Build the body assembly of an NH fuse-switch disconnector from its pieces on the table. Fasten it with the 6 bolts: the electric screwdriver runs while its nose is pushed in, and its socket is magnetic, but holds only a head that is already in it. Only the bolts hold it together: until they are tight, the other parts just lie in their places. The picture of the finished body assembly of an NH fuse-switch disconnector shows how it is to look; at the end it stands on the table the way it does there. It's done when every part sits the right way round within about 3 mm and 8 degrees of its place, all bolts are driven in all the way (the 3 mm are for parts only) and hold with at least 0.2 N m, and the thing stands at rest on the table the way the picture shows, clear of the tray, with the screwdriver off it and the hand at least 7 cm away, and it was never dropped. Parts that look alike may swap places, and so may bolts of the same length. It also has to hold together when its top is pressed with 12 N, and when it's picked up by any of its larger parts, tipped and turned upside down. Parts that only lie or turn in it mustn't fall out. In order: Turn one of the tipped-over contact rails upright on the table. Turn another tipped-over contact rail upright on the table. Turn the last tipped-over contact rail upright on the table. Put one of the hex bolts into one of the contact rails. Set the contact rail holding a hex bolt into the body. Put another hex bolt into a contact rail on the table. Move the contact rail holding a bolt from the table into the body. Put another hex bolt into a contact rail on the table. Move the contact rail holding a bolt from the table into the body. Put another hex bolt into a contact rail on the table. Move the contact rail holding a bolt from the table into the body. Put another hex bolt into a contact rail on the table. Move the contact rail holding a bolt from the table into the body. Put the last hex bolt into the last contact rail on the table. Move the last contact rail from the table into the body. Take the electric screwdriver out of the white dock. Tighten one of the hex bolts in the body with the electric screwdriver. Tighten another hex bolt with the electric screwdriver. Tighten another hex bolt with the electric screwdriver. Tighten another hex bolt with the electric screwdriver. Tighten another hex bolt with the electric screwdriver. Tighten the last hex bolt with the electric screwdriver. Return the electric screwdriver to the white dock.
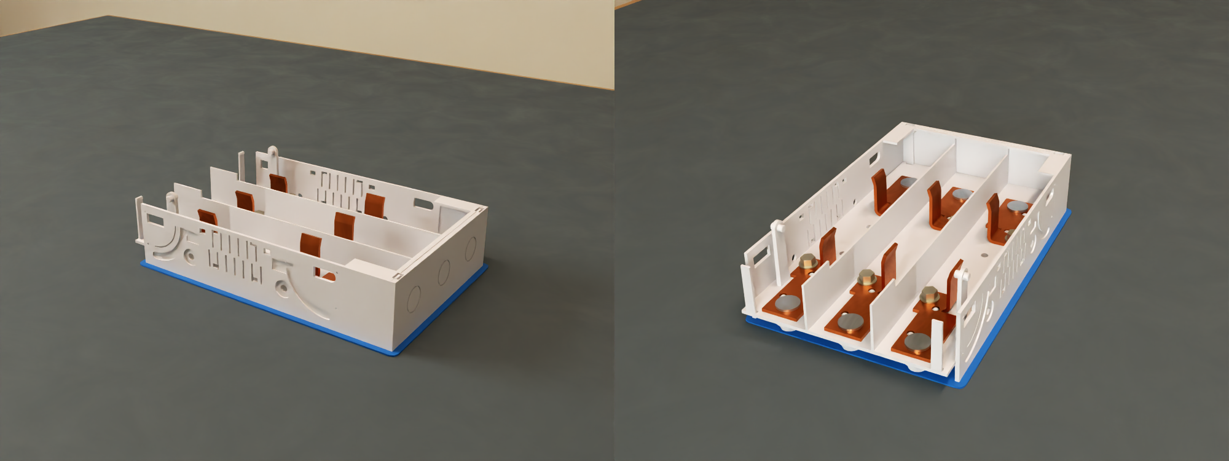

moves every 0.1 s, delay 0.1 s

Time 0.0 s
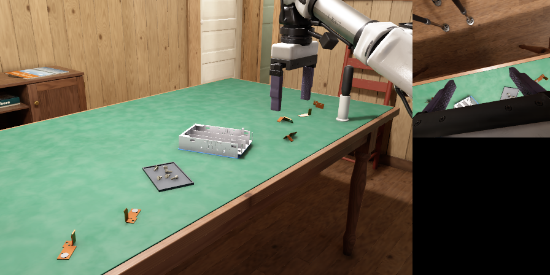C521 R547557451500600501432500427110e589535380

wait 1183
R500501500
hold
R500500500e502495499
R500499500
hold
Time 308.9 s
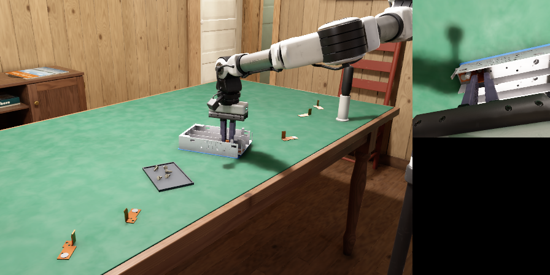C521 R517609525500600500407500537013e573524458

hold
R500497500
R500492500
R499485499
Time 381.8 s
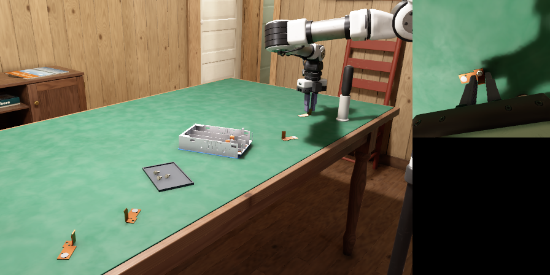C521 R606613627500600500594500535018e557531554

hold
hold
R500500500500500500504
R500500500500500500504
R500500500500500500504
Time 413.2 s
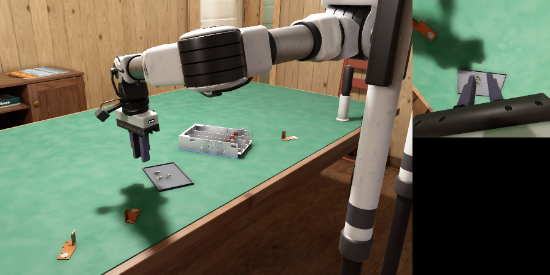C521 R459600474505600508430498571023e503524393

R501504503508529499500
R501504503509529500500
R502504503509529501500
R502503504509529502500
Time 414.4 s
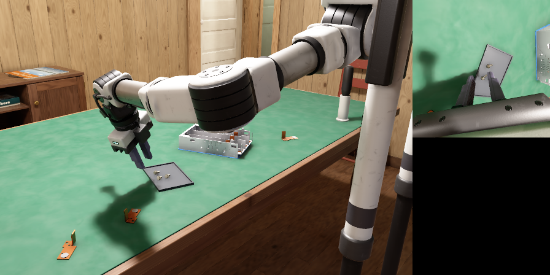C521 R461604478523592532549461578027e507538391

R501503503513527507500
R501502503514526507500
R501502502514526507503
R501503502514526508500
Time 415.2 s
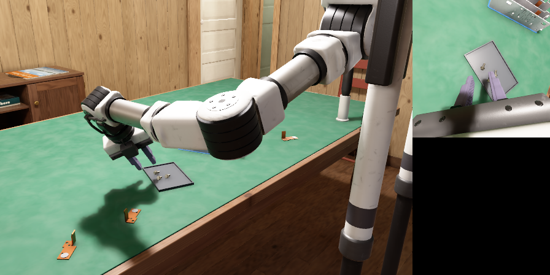C521 R462606480533581548593464497030e511552394

R501503503516524511503
R501503503517523511500
R500503503516521511500
R500502503515519511500
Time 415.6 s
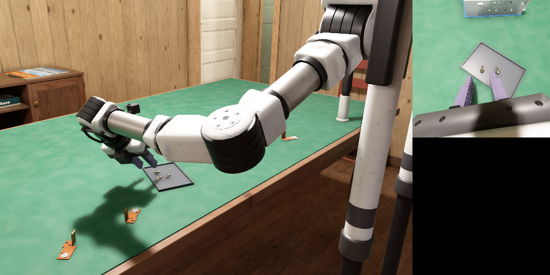C521 R462607481538575554591482462033e512556395

R501501502512516509500
R501501501508511506500
R500501500504506503500
R500500500502502501500
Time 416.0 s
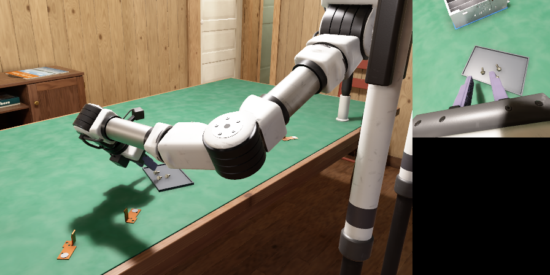C521 R462608482541571558582499443033e513560397

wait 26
R500500500500500500493
hold
hold
R500500500500500500504
hold
hold
hold
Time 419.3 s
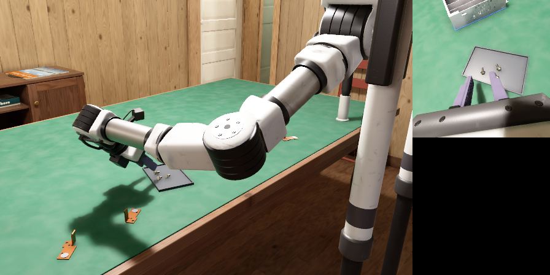C521 R462608482541571558582500442033e513560397

hold
R500500500500500500493
hold
hold
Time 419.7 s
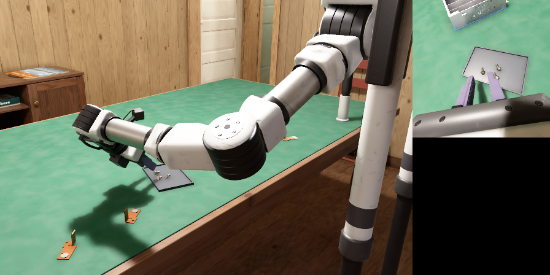C521 R462608482541571558582500442023e513560397

R500500500500500500492
hold
hold
R501501501
R503503502
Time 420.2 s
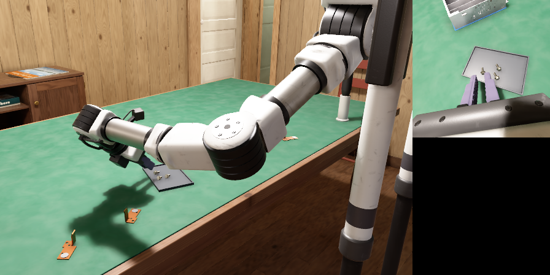C521 R462608482541571558582500442015e513560397

R505507505
R507510508
R508511509
R507510508
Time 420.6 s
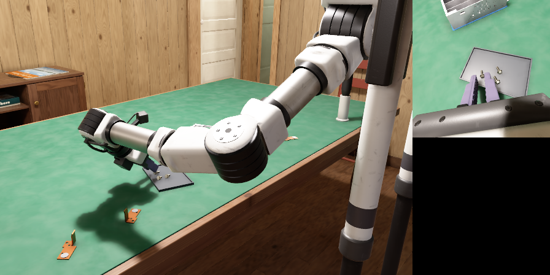C521 R465611484541571558582500442015e513562398

R506507506
R504505504
hold
R500501501
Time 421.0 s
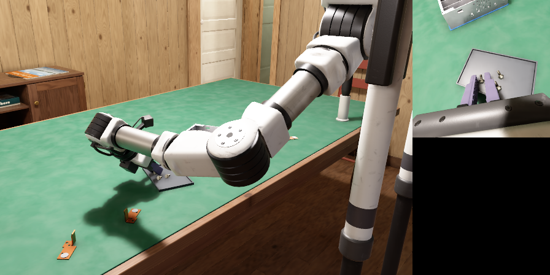C521 R467614487541571558582500442015e514564398

hold
hold
hold
R500500500500500500485
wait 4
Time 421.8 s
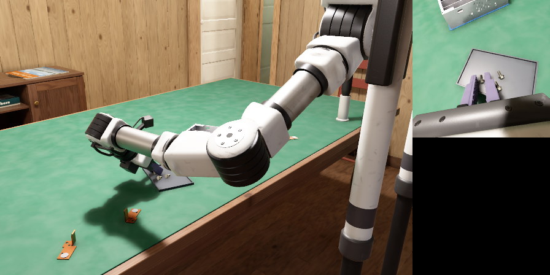C521 R467614487541571558582500442013e514564399

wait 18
R500499500
R500495500
R502490501500501501500
R507485504501503504500
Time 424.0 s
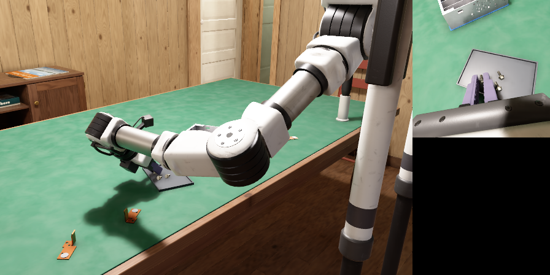C521 R467613487541571558582500442011e514564398

R514481510502506507500
R524479516503511512500
R532480522503515515500
R537483526504517517500
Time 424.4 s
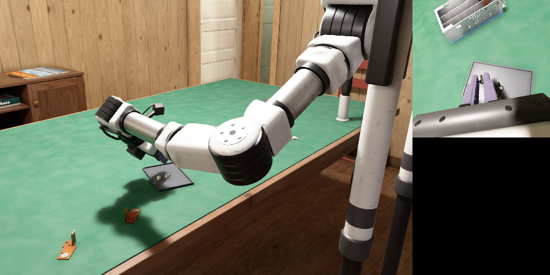C521 R473606491538574556575511435011e515562396

R538486528504518518500
R539490528503519519500e497501503
R540494528503520518500
R541498529503521518500
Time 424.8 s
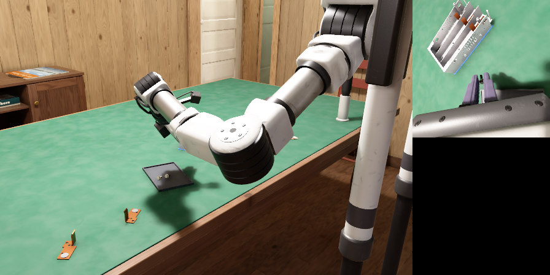C521 R489600503531581550549531419011e515561395

R541500529502521518500
R541500528501522518500
R541500527501522517500e480497525
R541501527501522517500
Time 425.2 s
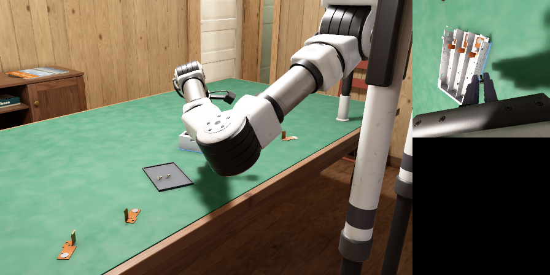C521 R507599515523587544511542410011e509559401

R541501527500523516500
R542501528499523516500e474492547
R542501529499523515500
R542501529498523515500e478491563
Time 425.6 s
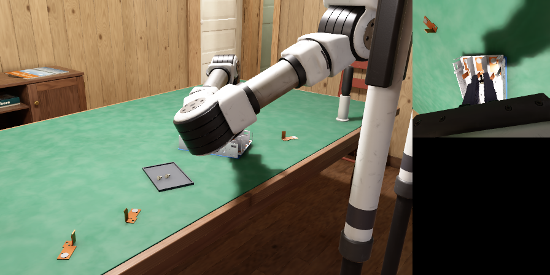C521 R525600527515592537470540413011e498557418

R543501528497524515500
R542501528497524514500
R540504527497524513500e495489573
R539508527496524513500
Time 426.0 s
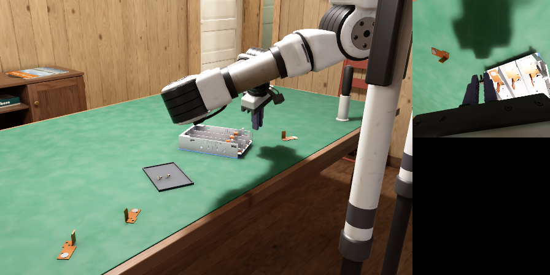C521 R543600539506595529434526430011e490552447

R538510527496523512500e510491571
R535511525495522510500
R530510521496519509500
R521507514497513506500
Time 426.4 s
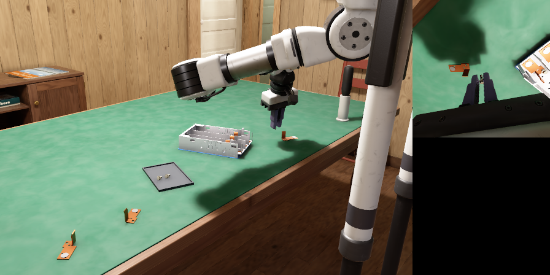C521 R560604551498597522410508456011e494547478

R513503508498508503500e510499521
R506501504499504501500
hold
hold
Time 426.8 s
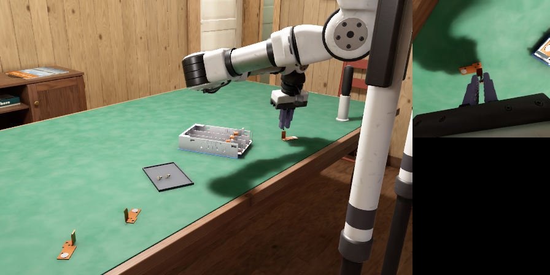C521 R566606555494598519405501469011e498546489

hold
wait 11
R500502499
R501505498
R503510497500501501500
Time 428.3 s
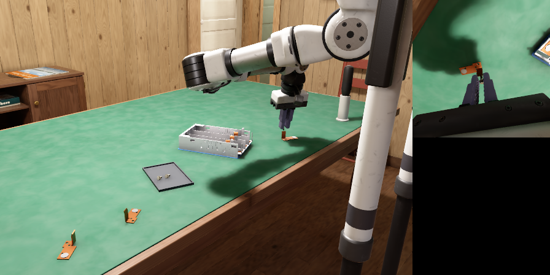C521 R566606555495598519405501469011e498546489

R504514495
R504513495
R503510496
R501505498500501500500
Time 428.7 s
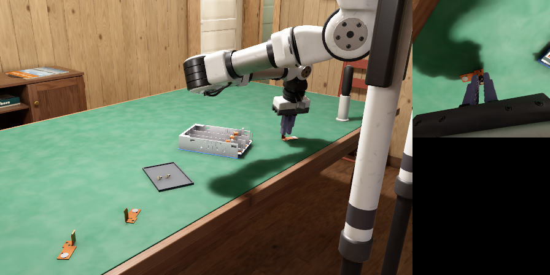C521 R567611553494598519405500470011e499548489

hold
R500500500
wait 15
R500501500
R500503500
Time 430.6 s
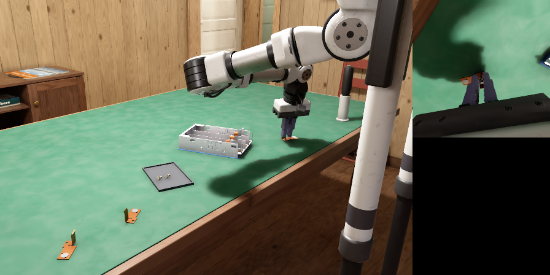C521 R568613553494598520404500471011e499548489

R500504500
R500504500
hold
R499501500
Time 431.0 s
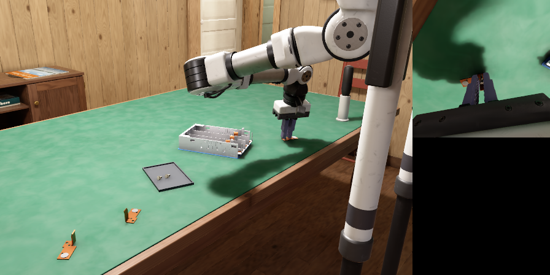C521 R568614553494598520404500471011e499549488

hold
hold
hold
hold
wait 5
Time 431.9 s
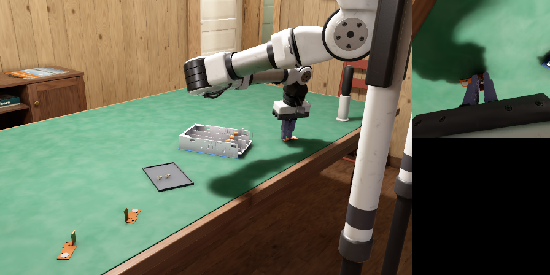C521 R568614553494598520404500471011e499549488

hold
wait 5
R500501501503500501500e501504497
R500501502507499502500
R500501501510499503500
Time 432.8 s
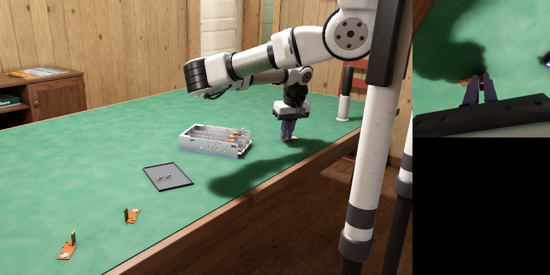C521 R568614553493597522404500471011e499550488

R500501500512500504500
R500501500512501504500
R500501499512500503500
R501501499511500503500
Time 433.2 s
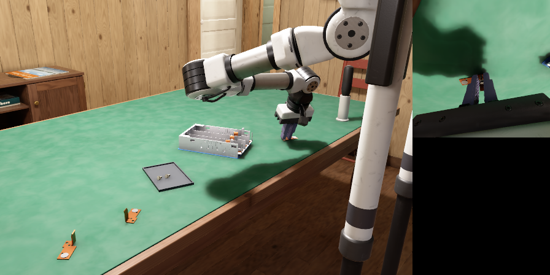C521 R567615553488591539404500471011e498550485

R501501498509500503500
R501501499
R501500500501500500500
hold
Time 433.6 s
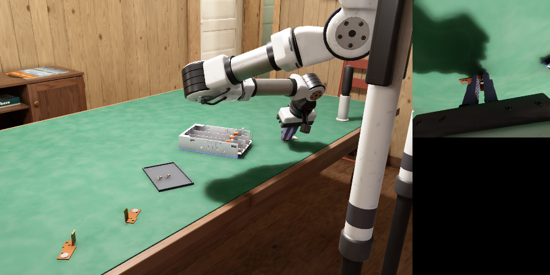C521 R568615553484586549404500470011e498552483

hold
R500500500
hold
hold
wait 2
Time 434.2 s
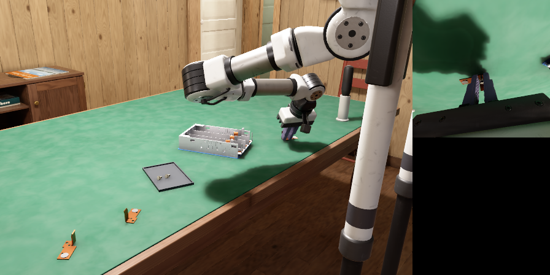C521 R568615553485586549404500470011e498552483

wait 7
R500500500500500500514
R500500500500500500506
hold
hold
hold
R500499500500500500495
